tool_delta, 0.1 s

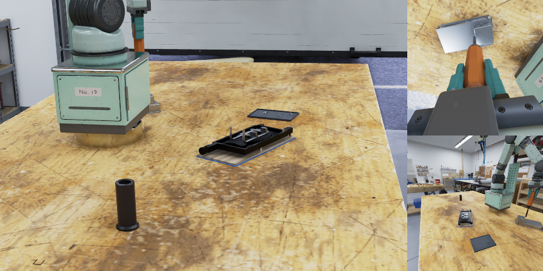R -228 311 2151, 0 100 0, 32 0 -95, 32. Camera 570, -1 30 95, 100 2 0

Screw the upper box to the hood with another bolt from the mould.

R498495501501500499468
